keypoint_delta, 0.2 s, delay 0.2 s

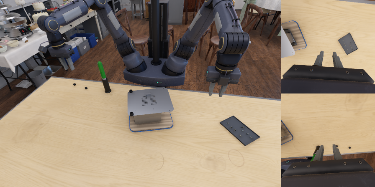R -426 387 690, 0 100 0, -97 0 26, 30. L 290 444 474, -1 100 0, 97 1 -26, 30. Camera 657, -6 66 75, 100 8 0

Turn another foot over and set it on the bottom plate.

R470531576500501500500500500 L500500500
